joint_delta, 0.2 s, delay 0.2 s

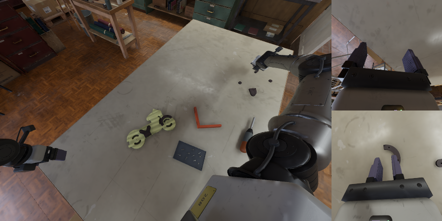R joints 43 95 -90 54 67 -25 -96, 209 -976 60, 10 -72 -68, -99 -5 -10, 25. L joints 83 45 -87 92 85 -88 13, 569 259 119, 0 1 -100, -56 -83 -1, 90. Torso joints 240. Base. Head -45 62. Camera 205 -46 610, 33 -33 -88, -71 -71 0

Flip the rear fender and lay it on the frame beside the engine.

R463422432343663598326500 L493499497499495507500500 T508 B500500500 E501500
